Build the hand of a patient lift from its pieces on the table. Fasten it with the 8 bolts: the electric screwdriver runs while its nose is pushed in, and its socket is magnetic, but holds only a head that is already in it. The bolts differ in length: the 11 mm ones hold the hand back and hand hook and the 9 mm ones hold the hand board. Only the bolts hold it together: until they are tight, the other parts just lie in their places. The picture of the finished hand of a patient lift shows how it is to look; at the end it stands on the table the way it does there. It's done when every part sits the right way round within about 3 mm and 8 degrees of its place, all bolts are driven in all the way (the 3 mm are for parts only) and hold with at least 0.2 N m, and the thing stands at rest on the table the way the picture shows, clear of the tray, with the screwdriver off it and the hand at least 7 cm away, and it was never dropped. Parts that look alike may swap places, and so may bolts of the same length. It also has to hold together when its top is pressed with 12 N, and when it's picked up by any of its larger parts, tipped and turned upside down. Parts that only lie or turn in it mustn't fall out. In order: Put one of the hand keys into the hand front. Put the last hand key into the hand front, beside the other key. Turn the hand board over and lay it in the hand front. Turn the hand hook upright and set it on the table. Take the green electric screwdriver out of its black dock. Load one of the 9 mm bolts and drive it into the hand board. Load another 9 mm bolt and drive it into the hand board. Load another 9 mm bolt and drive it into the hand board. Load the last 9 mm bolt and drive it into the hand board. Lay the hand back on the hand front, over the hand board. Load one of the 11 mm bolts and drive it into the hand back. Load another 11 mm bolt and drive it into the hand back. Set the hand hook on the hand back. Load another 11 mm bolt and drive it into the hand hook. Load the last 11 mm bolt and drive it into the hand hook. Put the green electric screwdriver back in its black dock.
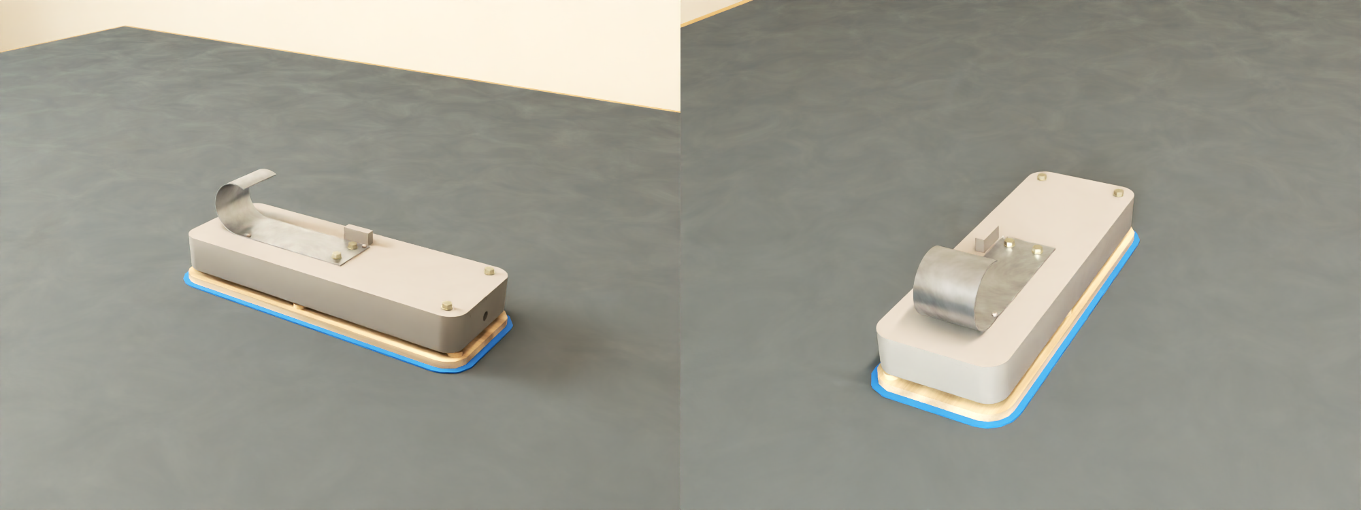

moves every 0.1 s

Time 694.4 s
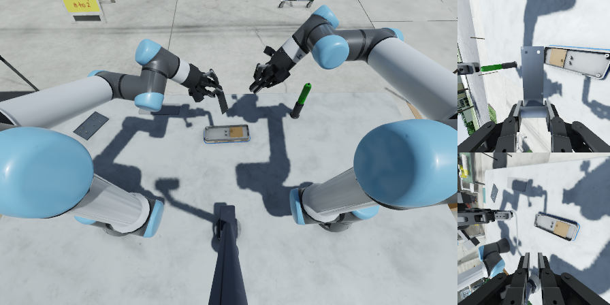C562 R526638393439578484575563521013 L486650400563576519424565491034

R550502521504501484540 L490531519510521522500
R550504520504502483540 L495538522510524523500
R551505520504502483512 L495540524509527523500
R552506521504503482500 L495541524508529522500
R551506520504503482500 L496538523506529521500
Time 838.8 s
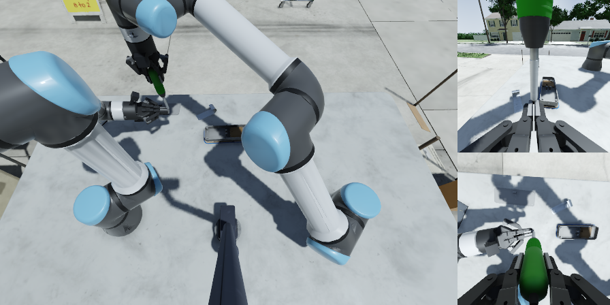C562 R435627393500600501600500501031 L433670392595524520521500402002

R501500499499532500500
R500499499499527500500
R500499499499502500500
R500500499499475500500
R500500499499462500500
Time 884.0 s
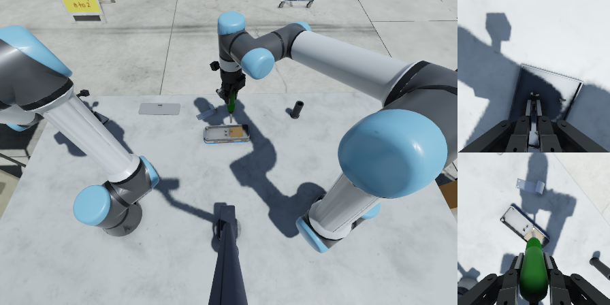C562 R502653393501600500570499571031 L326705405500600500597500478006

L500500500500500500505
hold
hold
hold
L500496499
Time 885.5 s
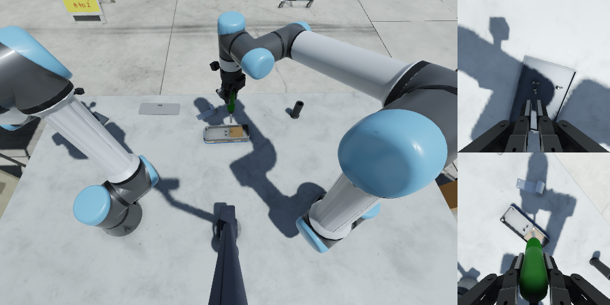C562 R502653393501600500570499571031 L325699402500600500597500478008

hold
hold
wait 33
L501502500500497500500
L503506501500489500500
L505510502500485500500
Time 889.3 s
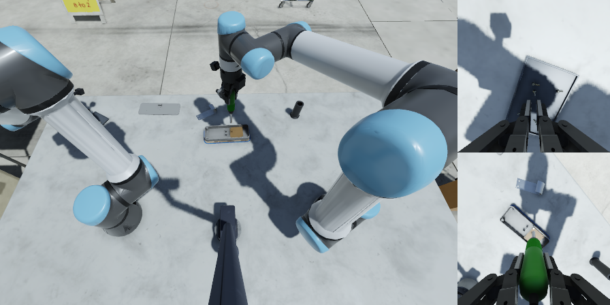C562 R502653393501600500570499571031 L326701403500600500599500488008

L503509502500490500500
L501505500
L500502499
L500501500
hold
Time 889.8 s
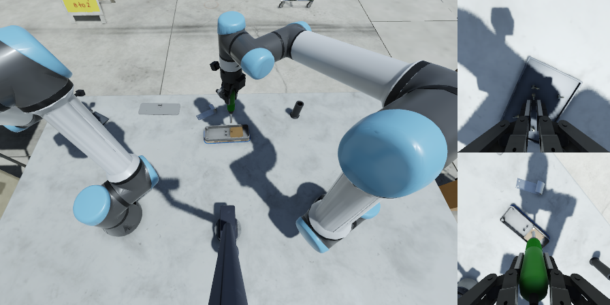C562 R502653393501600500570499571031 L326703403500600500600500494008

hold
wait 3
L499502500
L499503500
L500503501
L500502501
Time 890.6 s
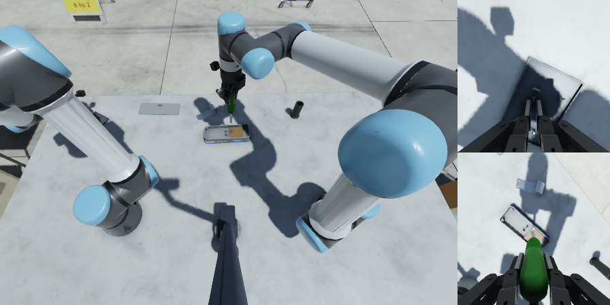C562 R502653393501600500570499571031 L326704403500600500600500493008

hold
L500501500
L501501500
L501502499
hold
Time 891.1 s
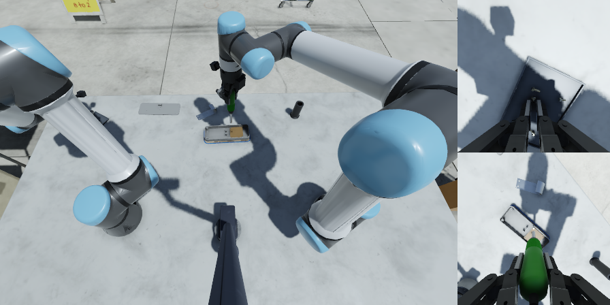C562 R502653393501600500570499571031 L326705403500600500600500493008

L500502500
hold
L500501500
L500500500
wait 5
L500500500500500500492
hold
hold
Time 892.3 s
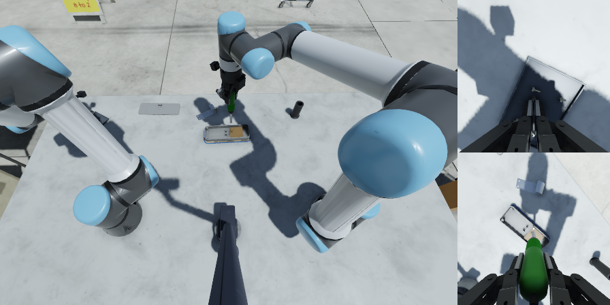C562 R502653393501600500570499571031 L326705403500600500600500493002

hold
hold
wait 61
R495497500500501500500 L500495500
R487493500500503500500 L501486500
R476488500500506500500 L506477499500502499500
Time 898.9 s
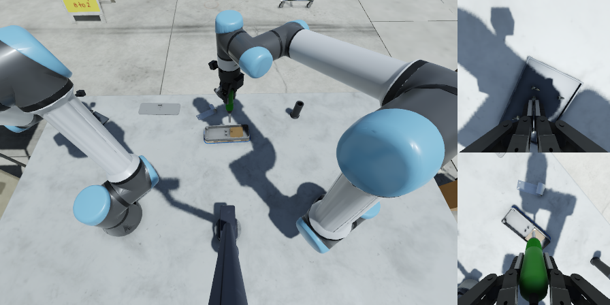C562 R499651393501600500571499570031 L326703403500600500600500493002

R464483499500509500500 L512472498500506495500
R456478500500511500500 L525474497501513490500
R453475499500512501500 L542482496503520483500
R454475500500512501500 L552487495505523479500
R454474501500512501500 L554490494506524478500
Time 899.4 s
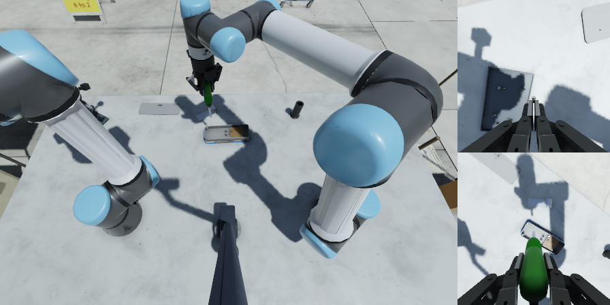C562 R476640393501600500584499554031 L343691401521598502592481466002

R455475501500512501500 L553491494508524478500
R455476499500512501500 L552492495509522477500
R453478497500512500500 L552491496511520478500
R452477497499512500500 L553489495512519478500
R453479499500511501500 L555488494513517478500
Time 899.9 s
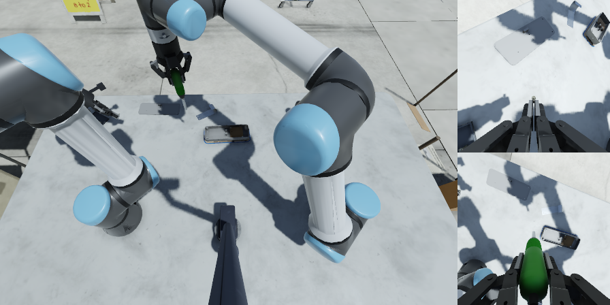C562 R451627392501600499594499533031 L372686398557582503559462429002

R456482501500510501500 L555490495514515479500
R465492500499508500500 L555490496516513480500
R481506501499505500500 L555489496516510480500
R491510501 L555489495517508481500
L552490495518506482500
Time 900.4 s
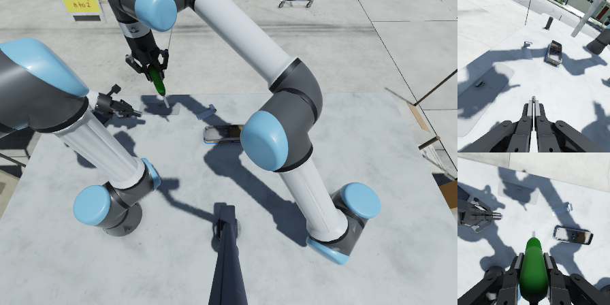C562 R436625392501600499598500521031 L401680396582557507529470409002

R500501501 L552489494518504483500
L551488494518503484500
L549489495517501486500
L547490495516499487500
L536489495513498490500
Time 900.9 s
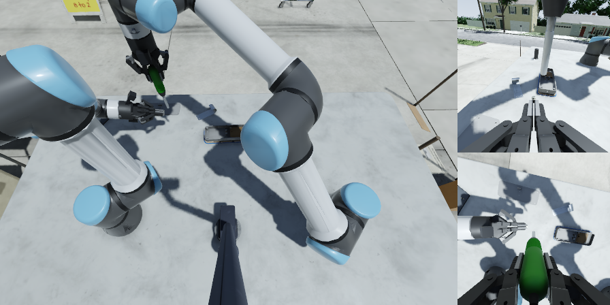C562 R436625392500600499598500521031 L428674393594529517520495402002

L520486497507498495500
L507488499503499498500
L502494499
L501498500
hold
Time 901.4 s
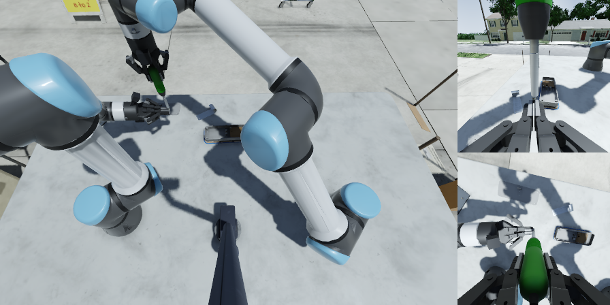C562 R436625392500600499598500522031 L433670392595524521521501402002

L500500500
hold
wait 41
R501502501
R502504501
R502503501
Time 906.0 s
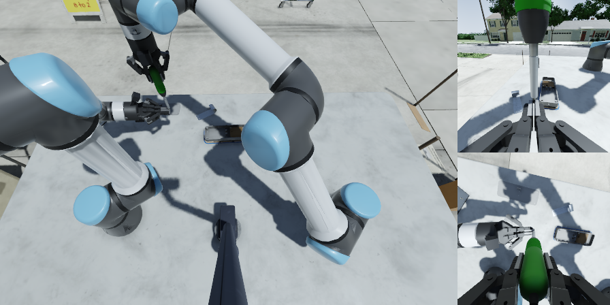C562 R436626393500600499598500522031 L434670392595523521521501402002

hold
hold
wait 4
R500500500
R499501501
hold
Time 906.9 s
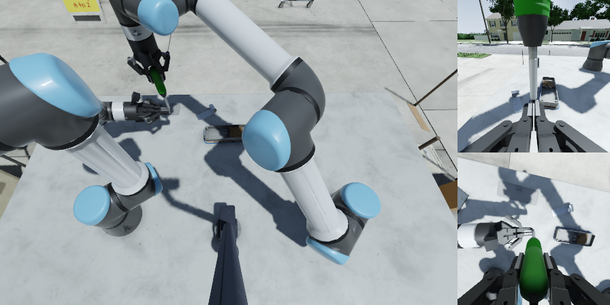C562 R436627393501600499598500522031 L434670392595524521521500402002

R500500499
hold
R501499498
hold
R502499499
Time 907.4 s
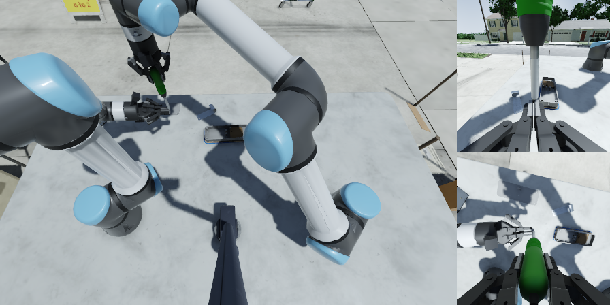C562 R437627392500600499598500522031 L434670392595524521521501402002

R501500501
R501499502
R500499502
R499499501
hold
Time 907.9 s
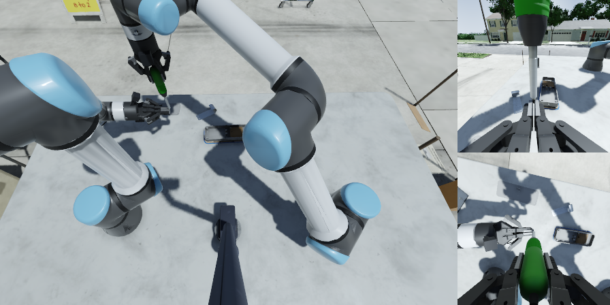C562 R437627393500600499598500522031 L434670392595524521521501402002

R499499500
hold
R500499498
R501499498
hold
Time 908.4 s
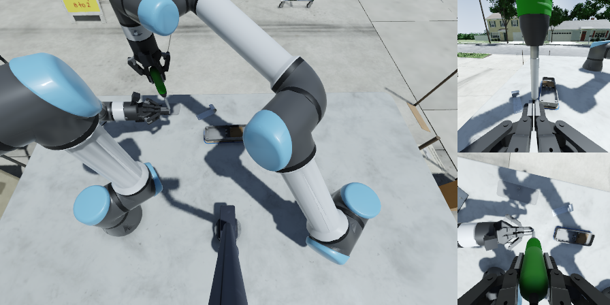C562 R437627392500600499598500522031 L434670392595523521521501402002

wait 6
R500500500
R500501501
R499501501
R498501501
R498501499
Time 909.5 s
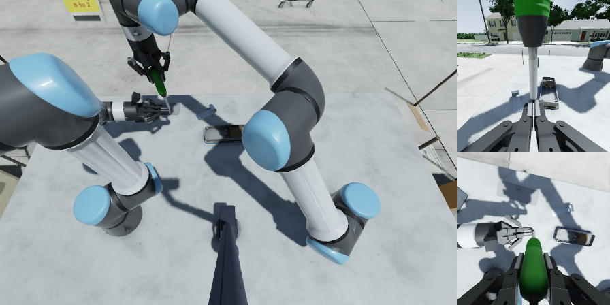C562 R436627393501600499598500522031 L434670392595524521521500402002

R499500498
R500500498
R501500499
R502500500
R502500500
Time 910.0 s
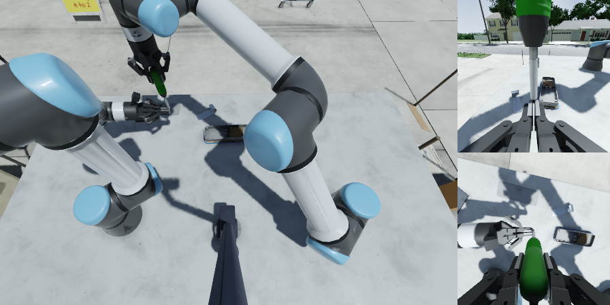C562 R437627392500600500598500522031 L434670392595524521521501402002

hold
R501500501
R500500502
hold
hold
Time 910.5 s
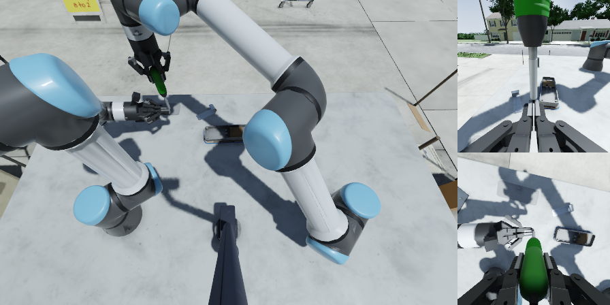C562 R437627393500600499598500521031 L434670392595524521521501402002

R500500499
hold
hold
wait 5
R500500500500497500500
R500499500500487500500
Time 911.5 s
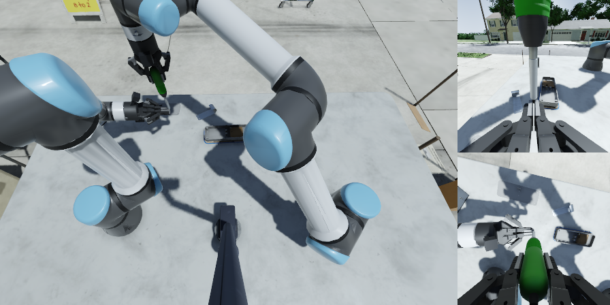C562 R437627393500600499598500522031 L434670392595524521521501402002

R500499500500477500500
R500500500500473500500
R500500499500473500500
R500500499500473500500
R499500500500481500500
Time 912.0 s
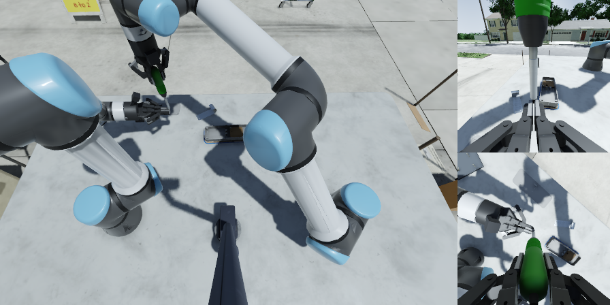C562 R437627393500600499579500561031 L434670392595524521521501402002

R499500501500504500500
R500501500500524500500
R500501500500531500500
R500501500500532500500
R501500500500532500500
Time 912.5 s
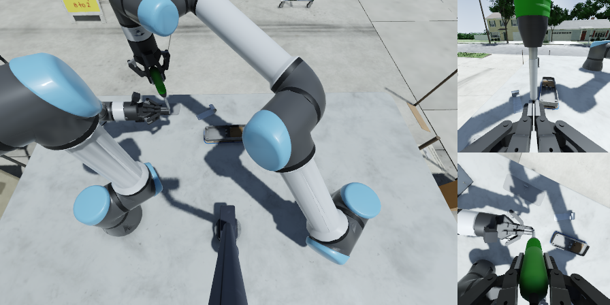C562 R436627393500600499594500535031 L434670392595524521521500402002

R501500500500533500500
R501500501500532500500
R500500501500532500500
R500500500500532500500
R500500500500523500500
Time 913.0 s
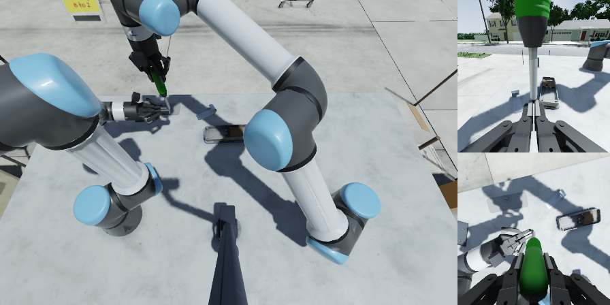C562 R437627393500600499597500475031 L434670392595524521521501402002

R500500500501496500500
R500501500500471500500
R500501500500461500500
R500500500500464500500
R499499499500480500500
